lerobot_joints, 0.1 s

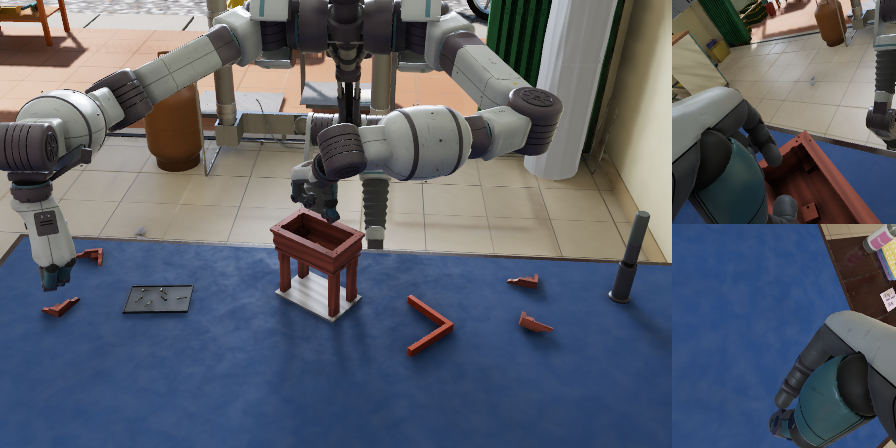R joints 105 38 -53 51 62 -92 -32, 906 -484 1032, -28 -36 -89, 76 48 -43, 0, tips 21 46 153, 25 71 155, 8 55 93. L joints 109 29 -82 94 122 -84 -67, 607 -32 996, -11 4 -99, 68 74 -5, 20, tips 24 -29 133, 25 -86 135, 8 -55 93. Torso joints 439. Base. Camera 1868 103 1803, -83 -6 -55, -7 100 0
{"right_j1.pos": 105.2, "right_j2.pos": 38.2, "right_j3.pos": -53.3, "right_j4.pos": 50.5, "right_j5.pos": 62.1, "right_j6.pos": -92.3, "right_j7.pos": -31.9, "right_grip.pos": 0, "right_thumb_x.pos": 21.1, "right_thumb_y.pos": 45.6, "right_thumb_z.pos": 153.4, "right_index_x.pos": 24.7, "right_index_y.pos": 70.7, "right_index_z.pos": 154.5, "right_middle_x.pos": 8.5, "right_middle_y.pos": 54.6, "right_middle_z.pos": 93.1, "left_j1.pos": 108.5, "left_j2.pos": 29.1, "left_j3.pos": -81.9, "left_j4.pos": 94.3, "left_j5.pos": 122.1, "left_j6.pos": -83.9, "left_j7.pos": -66.9, "left_grip.pos": 17, "left_thumb_x.pos": 23.7, "left_thumb_y.pos": -29.5, "left_thumb_z.pos": 133.2, "left_index_x.pos": 25.3, "left_index_y.pos": -85.6, "left_index_z.pos": 135.4, "left_middle_x.pos": 8.1, "left_middle_y.pos": -54.6, "left_middle_z.pos": 92.9, "t1.pos": 439.0, "forward.pos": 0.0, "left.pos": 0.0, "turn_left.pos": 0.0}

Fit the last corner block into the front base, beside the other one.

{"right_j1.pos": 105.2, "right_j2.pos": 38.3, "right_j3.pos": -53.2, "right_j4.pos": 50.6, "right_j5.pos": 62.1, "right_j6.pos": -92.3, "right_j7.pos": -31.9, "right_grip.pos": 0, "right_thumb_x.pos": 21.1, "right_thumb_y.pos": 46.2, "right_thumb_z.pos": 153.2, "right_index_x.pos": 24.7, "right_index_y.pos": 70.7, "right_index_z.pos": 154.5, "right_middle_x.pos": 8.5, "right_middle_y.pos": 54.0, "right_middle_z.pos": 93.7, "left_j1.pos": 108.4, "left_j2.pos": 28.9, "left_j3.pos": -82.2, "left_j4.pos": 94.2, "left_j5.pos": 122.0, "left_j6.pos": -84.2, "left_j7.pos": -66.6, "left_grip.pos": 15, "left_thumb_x.pos": 24.7, "left_thumb_y.pos": -28.5, "left_thumb_z.pos": 133.2, "left_index_x.pos": 26.3, "left_index_y.pos": -80.6, "left_index_z.pos": 134.4, "left_middle_x.pos": 8.1, "left_middle_y.pos": -54.0, "left_middle_z.pos": 93.4, "t1.pos": 439.0, "forward.pos": 0.0, "left.pos": 0.1, "turn_left.pos": 0.0}
